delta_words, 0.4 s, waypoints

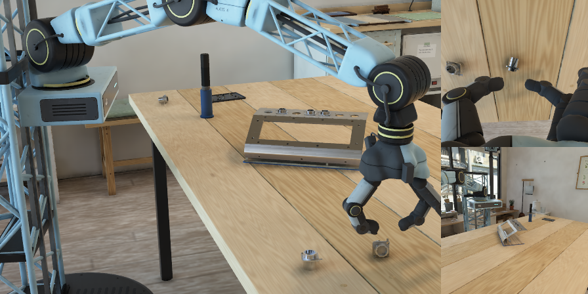R 290 516 1085, -1 100 5, 98 0 18, 39, tips 0 -32 158, 30 123 158, 0 30 160, -30 121 160. Camera 579, -1 31 95, 100 3 0

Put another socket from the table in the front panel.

R left 6 down 41 away 27 tipaway 17 cw 11 tipright 1 close 1t500501500i500502499m500500500r500504496
